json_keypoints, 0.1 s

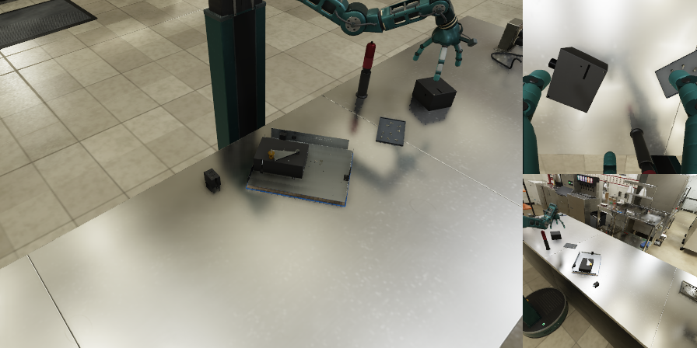R 585 355 190, 0 0 -100, -49 -87 0, 148, tips 0 -85 152, 73 42 152, -73 42 152. Base. Camera 1154 -1002 932, -54 48 -69, 67 74 0
{"arm": {"points": [584.3, 355.7, 309.6, 625.6, 428.6, 189.6, 543.6, 282.2, 189.7], "thumb": [0.0, -84.6, 152.3], "index": [73.0, 42.1, 152.2], "middle": [-73.2, 42.2, 152.4]}, "base": [0.0, 0.0, 0.000]}

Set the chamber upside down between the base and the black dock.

{"arm": {"points": [579.1, 400.9, 317.5, 617.2, 475.5, 197.4, 541.6, 325.7, 197.6], "thumb": [0.0, -84.0, 152.5], "index": [73.3, 42.4, 152.1], "middle": [-73.3, 42.4, 151.8]}, "base": [0.3, 0.0, 0.000]}
